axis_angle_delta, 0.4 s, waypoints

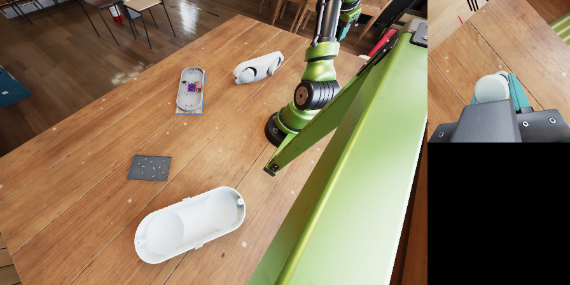R 66 -563 159, -24 -41 -88, -86 50 0, 34. Camera 21 451 527, 30 -36 -88, -77 -64 0

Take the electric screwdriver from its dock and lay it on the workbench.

position: 0.0 0.3 7.8; rotation: 0.66 -0.75 0.01 0.3; gripper: 0.1
